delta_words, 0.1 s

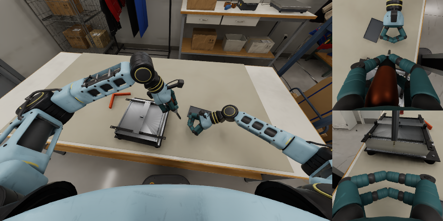R 114 554 282, -83 55 0, 0 1 100, 0, tips 19 -7 104, 19 4 102, -19 6 103, -19 -5 103. L 24 390 294, 42 90 7, 3 6 -100, 3, tips 21 10 128, 19 -10 129, -19 -2 128, -19 8 130. Base. Head 0 55. Camera 631, 0 82 57, 100 0 0

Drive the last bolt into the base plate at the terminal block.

R right 21 up 3 ccw 1 tipright 15 open 7t500495505i500508508m500506506r500494506 L left 31 up 9 away 39 tipleft 5 close 3t497485492i500526484m500526481r500469479 B500500500
